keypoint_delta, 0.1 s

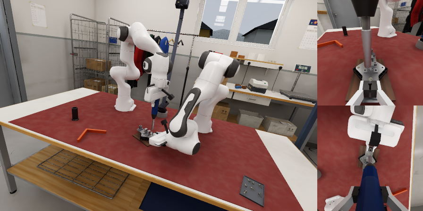R 24 309 857, 1 100 0, -52 0 -85, 34. L 53 502 837, -71 20 68, 69 0 72, 3. Camera 576, 5 35 94, 99 -13 0

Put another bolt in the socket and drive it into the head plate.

R505455472491500492507500506 L507488494503500503496500497
